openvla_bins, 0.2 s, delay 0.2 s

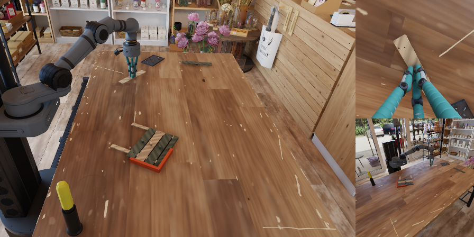R -273 -262 1635, -6 80 60, -93 -26 25, 10. Base. Camera 802, 6 -80 -60

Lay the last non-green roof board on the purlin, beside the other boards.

129 120 123 128 128 128 14 128 128 128
